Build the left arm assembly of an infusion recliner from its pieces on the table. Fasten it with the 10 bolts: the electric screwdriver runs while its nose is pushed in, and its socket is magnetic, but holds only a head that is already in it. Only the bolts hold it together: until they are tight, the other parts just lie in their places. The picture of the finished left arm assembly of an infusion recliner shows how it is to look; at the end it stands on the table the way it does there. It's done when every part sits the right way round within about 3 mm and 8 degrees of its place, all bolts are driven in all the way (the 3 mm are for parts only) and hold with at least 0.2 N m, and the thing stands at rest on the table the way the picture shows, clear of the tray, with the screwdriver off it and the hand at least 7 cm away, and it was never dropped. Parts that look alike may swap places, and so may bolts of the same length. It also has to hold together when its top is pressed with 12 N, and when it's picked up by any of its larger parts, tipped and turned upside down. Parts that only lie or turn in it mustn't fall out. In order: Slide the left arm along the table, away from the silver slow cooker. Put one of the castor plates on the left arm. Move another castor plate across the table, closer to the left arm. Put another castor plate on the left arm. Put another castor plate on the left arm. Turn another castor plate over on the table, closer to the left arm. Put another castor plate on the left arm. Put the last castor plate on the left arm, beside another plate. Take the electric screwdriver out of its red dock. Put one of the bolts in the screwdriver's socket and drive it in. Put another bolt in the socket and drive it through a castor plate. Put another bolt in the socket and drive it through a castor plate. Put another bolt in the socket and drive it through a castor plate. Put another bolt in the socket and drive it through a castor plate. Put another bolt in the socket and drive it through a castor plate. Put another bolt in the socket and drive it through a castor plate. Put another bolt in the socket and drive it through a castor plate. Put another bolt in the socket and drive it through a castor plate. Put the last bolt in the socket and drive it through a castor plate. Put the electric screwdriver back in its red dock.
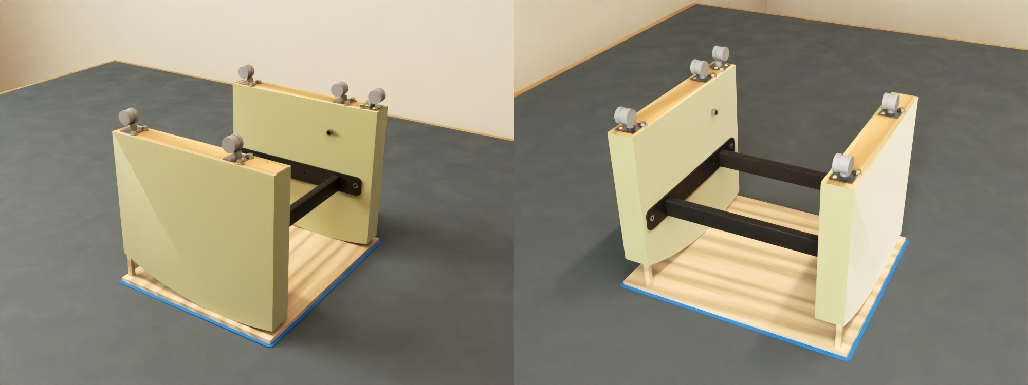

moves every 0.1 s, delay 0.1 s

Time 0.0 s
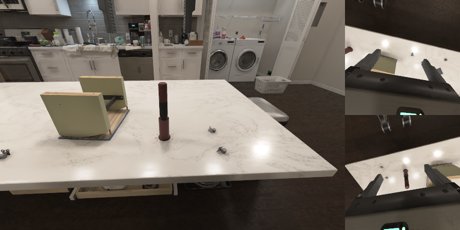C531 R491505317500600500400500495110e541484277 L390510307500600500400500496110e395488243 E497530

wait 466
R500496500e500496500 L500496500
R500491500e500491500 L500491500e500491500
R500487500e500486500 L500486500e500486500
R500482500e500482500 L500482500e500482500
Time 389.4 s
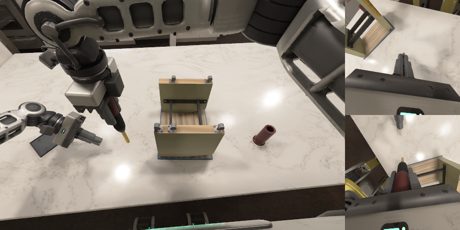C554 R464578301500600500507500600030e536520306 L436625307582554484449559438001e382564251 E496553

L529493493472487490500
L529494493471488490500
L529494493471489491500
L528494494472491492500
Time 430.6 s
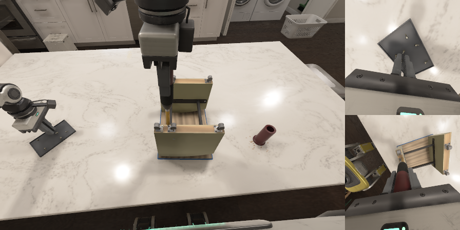C554 R497557305500600500507500600030e568510305 L374636325500600500509500400007e380553258 E496553

R501503500 L500504500500502499500
R500503499 L500505500
R500503499 L500505500
R500503500 L500504500
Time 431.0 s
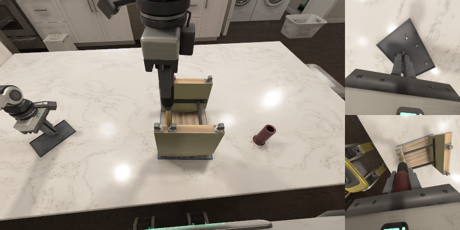C554 R497558305500600500507500600030e569511305 L374638325501600500508500400007e381554259 E496553

R500503500 L500503500
R500502500 L500502500
R500502500 L500502500
L500502500
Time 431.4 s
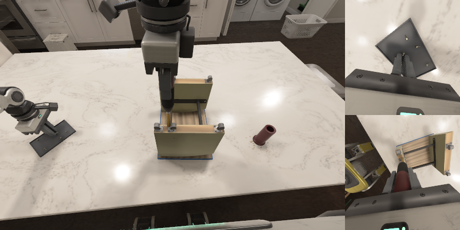C554 R497559305500600500507500600030e569511305 L374639325501600500508500400007e381554259 E496553

hold
L500501500
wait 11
L500501500500501500493
R500502500
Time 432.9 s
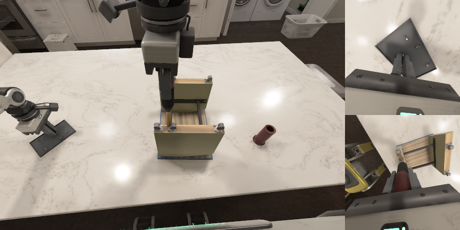C554 R497559305500600500507500600030e569511305 L374639325501600500508500400007e381555259 E496553

R500504500
hold
R500504500
R500504500
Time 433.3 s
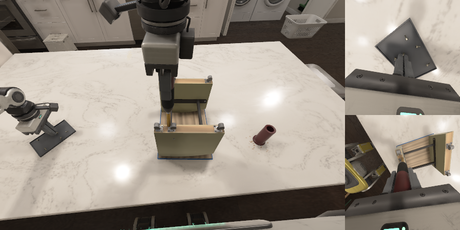C554 R497559305500600500507500600030e569512305 L375639325501600500507500400001e381555259 E496553

R500504500
R500504500
hold
R500504500
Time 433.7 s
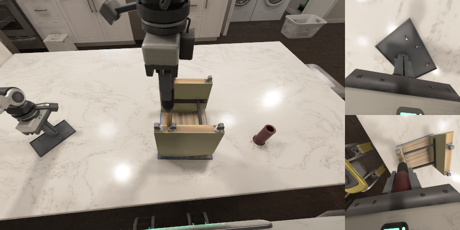C554 R497560305500600501507499600030e569512305 L375639325501600500507500400001e381555259 E496553

R500505500
hold
hold
hold
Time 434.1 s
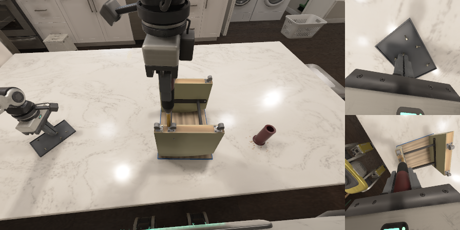C554 R497560305500600501507499600030e569512306 L375639325501600500507500400001e381555259 E496553

R500505501
hold
R500505500
hold
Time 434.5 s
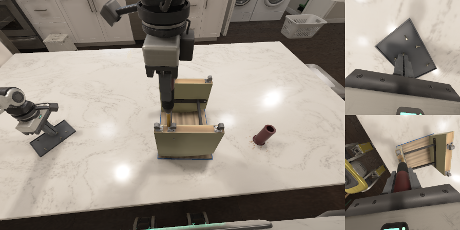C554 R497560305500600500507500600030e569512306 L375639325501600500507500400001e381555260 E496553

R500505500
hold
R500506500
hold
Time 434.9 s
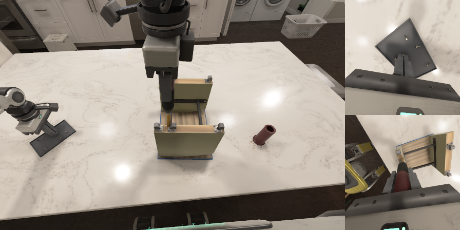C554 R497560305500600501507499600030e569512306 L375639325501600500507500400001e381555260 E496553

R499506500
hold
hold
hold
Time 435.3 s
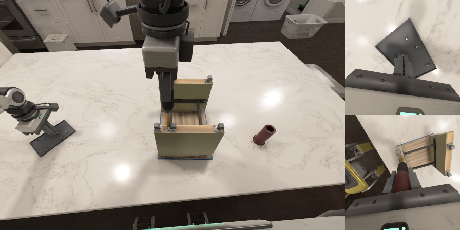C554 R497561305500600501507499600030e569512306 L374639325501600500507500400001e381555260 E496553

hold
R500505501
hold
hold
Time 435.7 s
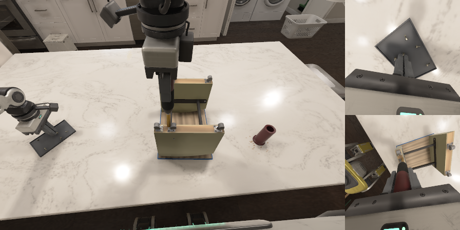C554 R497561305500600500507500600030e569512306 L375639325501600500507500400001e381555260 E496553

hold
hold
hold
hold
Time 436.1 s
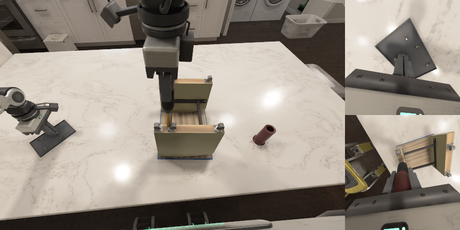C554 R497561305500600500507500600030e569513306 L375639325501600500507500400001e381555260 E496553

hold
hold
hold
hold
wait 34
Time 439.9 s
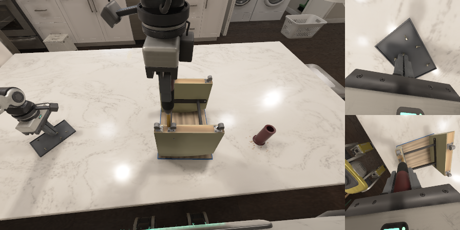C554 R497561305500600500507500600030e569513306 L375639325501600500507500400001e381555260 E496553

hold
hold
hold
hold
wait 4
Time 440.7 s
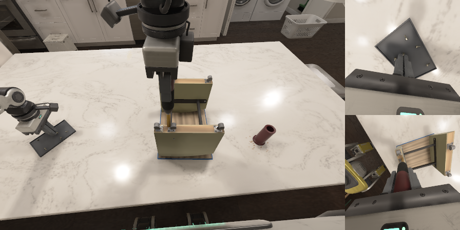C554 R497561305500600500507500600030e569513306 L375639325501600500507500400001e381555260 E496553

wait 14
R500501500 L500498500
R500497500 L501494500500500499500
R500489500 L507489499500500496500
R499482500 L516487496499501493500
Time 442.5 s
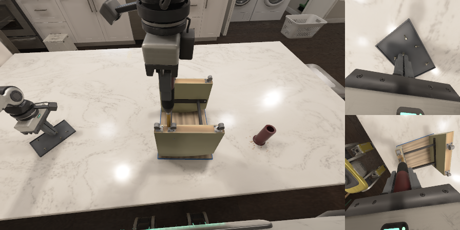C554 R497560305500600500507500600030e569512305 L375637324502600500507500400001e381554259 E496553

R494475499 L529488492498503487500
R486475498 L540490489497504482500
R475477497e475483498 L547493488496504478500
R467483497 L550494487496504476500
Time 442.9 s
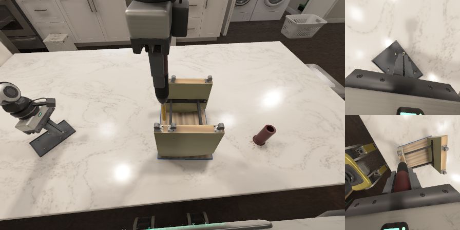C554 R493550304500600500507500600030e565508305 L389632321523597496502496400001e379553256 E496553

R465495496 L551494486497504476500
R467508496 L551494486497504476500
R472522497 L551493487498503476500
R476534497 L551492487498503476500
